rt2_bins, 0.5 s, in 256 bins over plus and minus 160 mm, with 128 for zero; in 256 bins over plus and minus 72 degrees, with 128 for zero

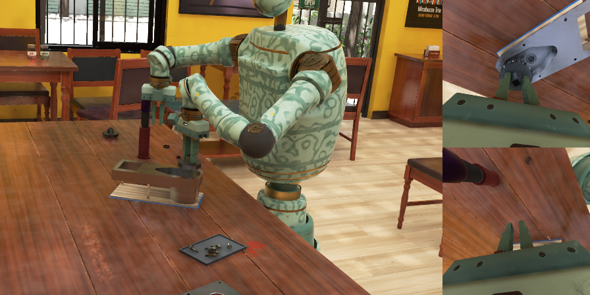R 404 -203 931, 0 0 -100, -90 43 0, 13. L 397 94 895, -1 0 -100, 26 -97 0, 25. Base. Camera 1018 1610 1423, -41 -87 -29, -91 41 8

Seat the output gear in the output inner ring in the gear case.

0 128 128 128 128 128 128 224 128 127 121 128 128 127 254 128 128 128
